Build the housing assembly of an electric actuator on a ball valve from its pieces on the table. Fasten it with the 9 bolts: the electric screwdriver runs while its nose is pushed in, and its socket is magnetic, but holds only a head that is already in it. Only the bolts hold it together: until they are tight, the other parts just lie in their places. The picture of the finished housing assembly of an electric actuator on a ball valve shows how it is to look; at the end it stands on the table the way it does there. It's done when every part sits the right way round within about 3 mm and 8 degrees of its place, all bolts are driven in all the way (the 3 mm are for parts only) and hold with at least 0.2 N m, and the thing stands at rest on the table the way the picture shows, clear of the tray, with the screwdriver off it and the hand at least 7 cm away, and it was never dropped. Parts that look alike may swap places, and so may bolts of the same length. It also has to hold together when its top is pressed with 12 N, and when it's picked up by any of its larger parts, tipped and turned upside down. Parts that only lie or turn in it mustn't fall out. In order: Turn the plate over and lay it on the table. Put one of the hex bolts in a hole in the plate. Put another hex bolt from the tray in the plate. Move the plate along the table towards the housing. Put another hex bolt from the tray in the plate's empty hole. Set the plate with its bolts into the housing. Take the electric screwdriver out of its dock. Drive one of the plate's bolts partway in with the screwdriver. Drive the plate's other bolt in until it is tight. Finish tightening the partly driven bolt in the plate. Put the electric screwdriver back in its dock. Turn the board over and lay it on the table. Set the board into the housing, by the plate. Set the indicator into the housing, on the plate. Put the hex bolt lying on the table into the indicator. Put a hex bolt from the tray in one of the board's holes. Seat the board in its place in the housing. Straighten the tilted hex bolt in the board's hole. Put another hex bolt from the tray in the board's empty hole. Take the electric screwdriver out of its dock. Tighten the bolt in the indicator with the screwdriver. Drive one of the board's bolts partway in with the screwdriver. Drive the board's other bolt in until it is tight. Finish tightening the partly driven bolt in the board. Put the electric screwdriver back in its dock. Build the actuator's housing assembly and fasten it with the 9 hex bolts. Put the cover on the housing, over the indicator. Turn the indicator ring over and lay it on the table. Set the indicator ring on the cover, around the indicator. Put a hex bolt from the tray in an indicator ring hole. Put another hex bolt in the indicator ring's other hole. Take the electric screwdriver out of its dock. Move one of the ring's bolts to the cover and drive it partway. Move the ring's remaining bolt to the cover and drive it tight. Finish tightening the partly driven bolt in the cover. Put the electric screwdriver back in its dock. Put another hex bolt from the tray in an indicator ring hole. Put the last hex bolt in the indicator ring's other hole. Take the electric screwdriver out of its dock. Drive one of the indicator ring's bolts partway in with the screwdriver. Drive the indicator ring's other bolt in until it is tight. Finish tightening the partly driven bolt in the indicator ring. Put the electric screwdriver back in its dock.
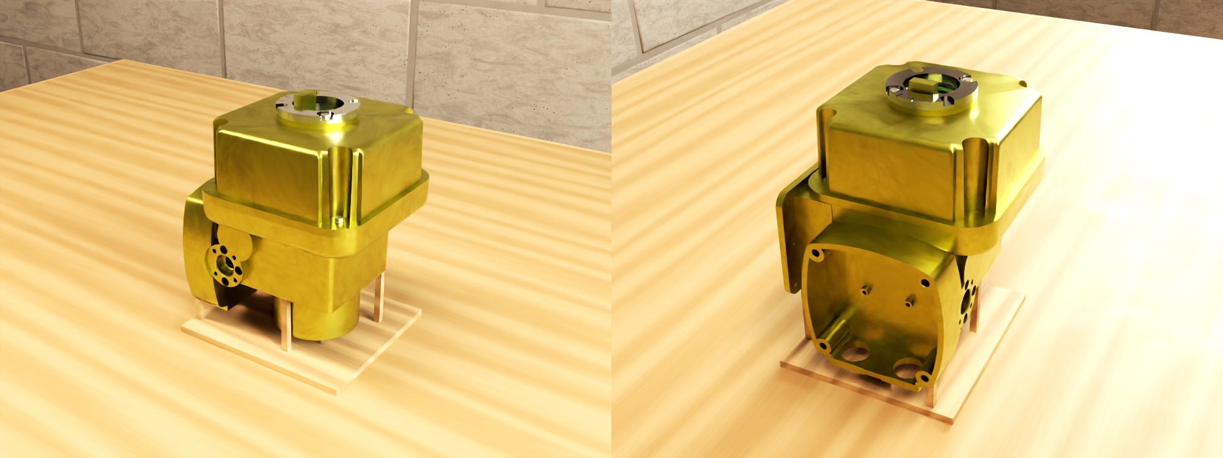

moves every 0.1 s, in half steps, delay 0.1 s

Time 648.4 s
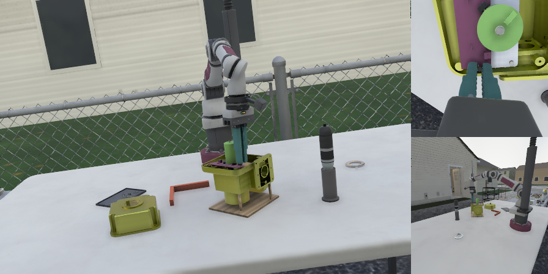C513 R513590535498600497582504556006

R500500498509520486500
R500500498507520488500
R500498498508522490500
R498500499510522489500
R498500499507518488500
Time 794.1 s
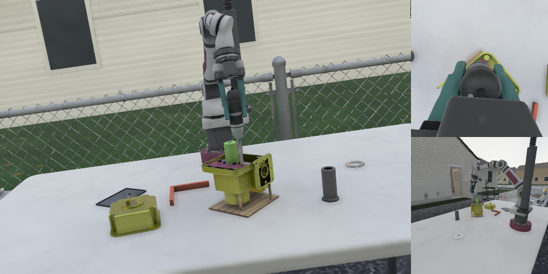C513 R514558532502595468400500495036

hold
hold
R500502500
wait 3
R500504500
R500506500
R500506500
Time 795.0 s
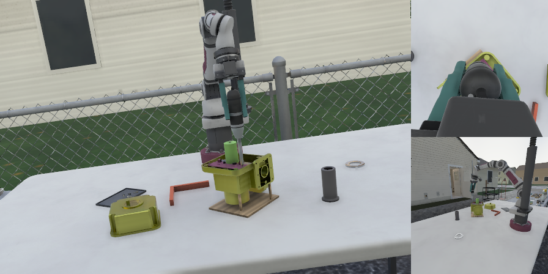C513 R514559532502595469400500495036

hold
R500506500
hold
R500506500
hold
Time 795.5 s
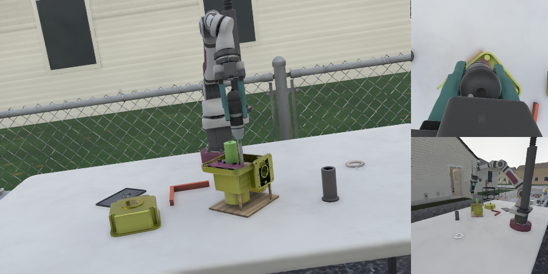C513 R514559532502595469400500495036

hold
R500506500
hold
R500506500
R500506500
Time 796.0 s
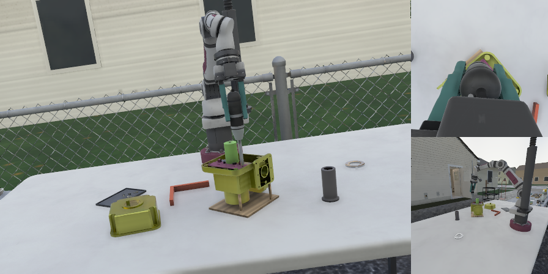C513 R514560532502595469400500495036

hold
R500506500
hold
R500506500
hold
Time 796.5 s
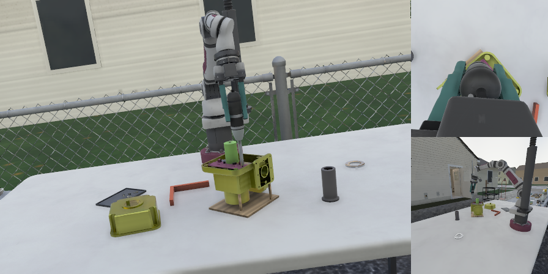C513 R514560532502595469400500495036

R500508500
hold
hold
hold
hold
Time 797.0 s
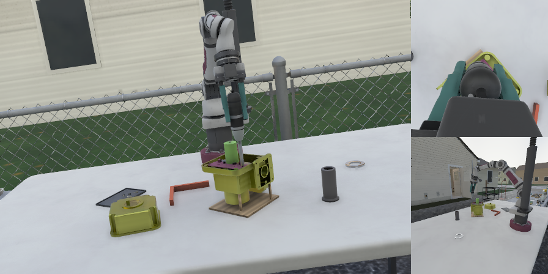C513 R514560532502595469400500495036

hold
R500506500
hold
R500506500
hold
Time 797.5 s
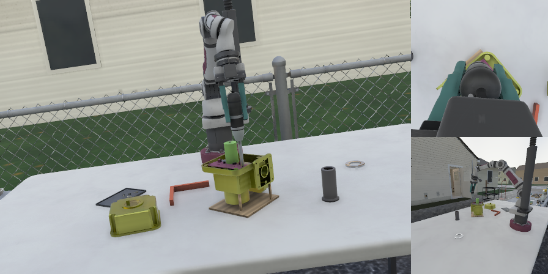C513 R514560532502595469400500495036

R500506500
hold
R500506500
R500506500
hold
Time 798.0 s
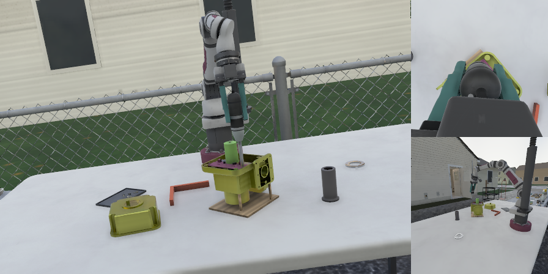C513 R514561532502595468400500495036

R500506500
R500508500
hold
hold
hold
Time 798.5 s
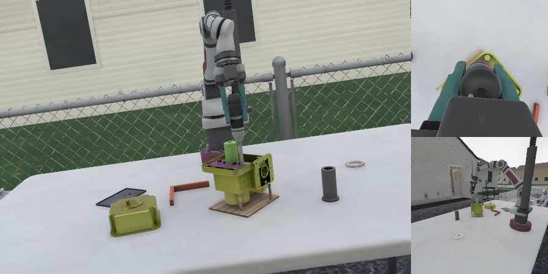C513 R514561532502595468400500495036

hold
hold
hold
hold
hold
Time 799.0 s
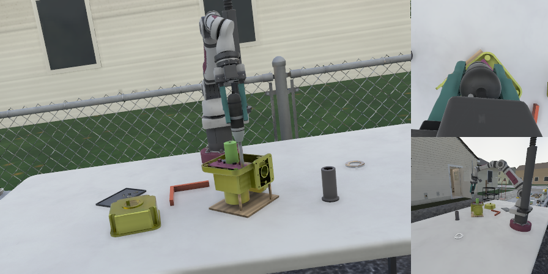C513 R514561532502595468400500495036

R500506500
hold
hold
hold
hold
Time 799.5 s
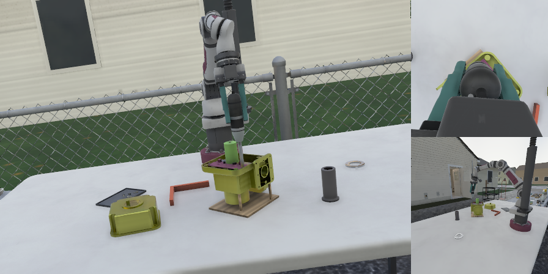C513 R514561532502595468400500495036

hold
hold
hold
hold
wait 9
R500502500
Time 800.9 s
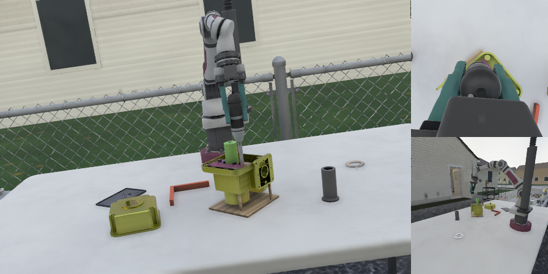C513 R514561532502595468400500495036

R500496498
R500490498
R497482497
R495472495
R482470492500500500500
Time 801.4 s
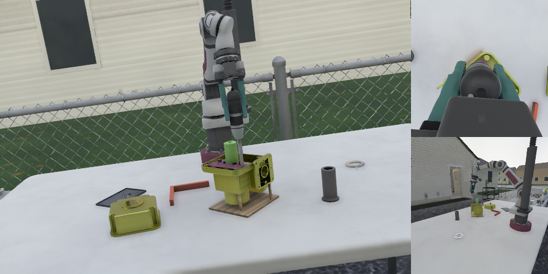C513 R514558532502595469400500495036

R465474492
R448484504
R435494520
R434502541500500502500
R438508560
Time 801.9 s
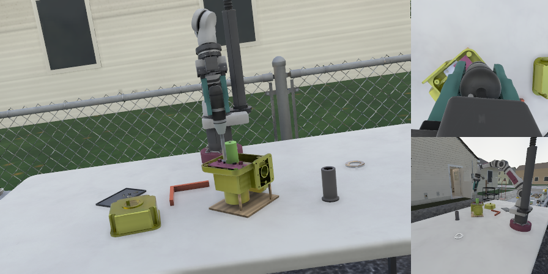C513 R501554534502595469400501495036

R455510562
R472510554
R482508537
R491504521
R496502511
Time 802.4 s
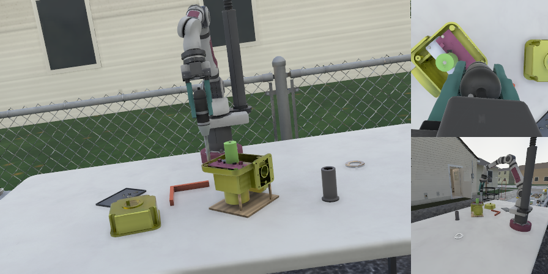C513 R491557547502595469400500495036

hold
hold
hold
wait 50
R501498498
R501500496
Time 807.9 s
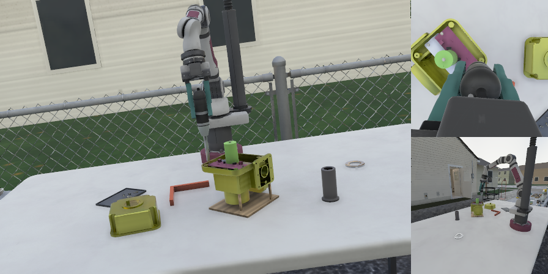C513 R491558547501595469400500495036

R501500498
R502500500
R502502500
R500504500
R500504500
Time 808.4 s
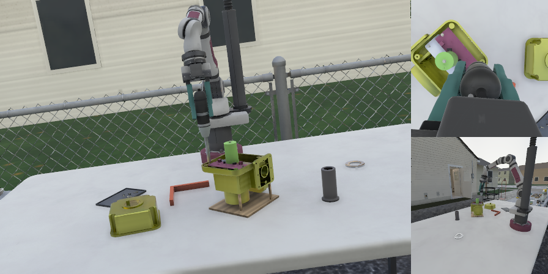C513 R491558547501595469400500495036

R500504500
hold
hold
hold
hold
